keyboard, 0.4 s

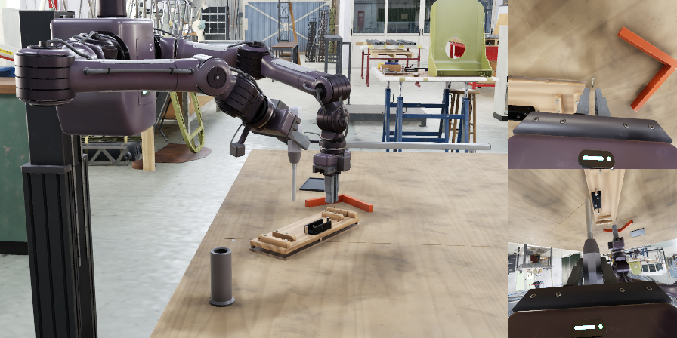R 91 252 1356, 60 54 59, -70 0 72, 29. L 202 450 1630, 1 100 -2, 65 1 76, 10. Base. Camera 1265, 0 22 97, 100 0 0

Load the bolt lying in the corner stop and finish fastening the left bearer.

R> x29 L> d2 f13 s1 i1 q4 z10
